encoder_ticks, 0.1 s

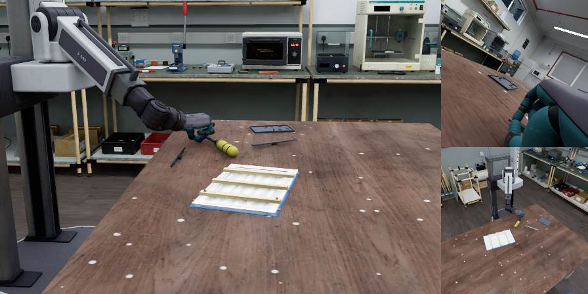R joints 33 60 45 79 -65 -106, 569 -106 770, 35 41 -84, 73 45 52, 0, tips 18 43 103, 19 54 103, 7 32 70, -8 29 65, -17 31 57. Torso joints 645. Base. Camera 753 -1671 1165, -9 96 -26, 100 9 0
2427,2726,45,2946,1306,841,0,18,43,103,19,54,103,7,32,70,-8,29,65,-17,31,57,645,0,0,2048

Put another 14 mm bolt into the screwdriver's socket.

2427,2727,45,2945,1306,843,0,18,48,100,21,48,99,7,32,71,-9,29,63,-17,31,58,645,0,0,2048
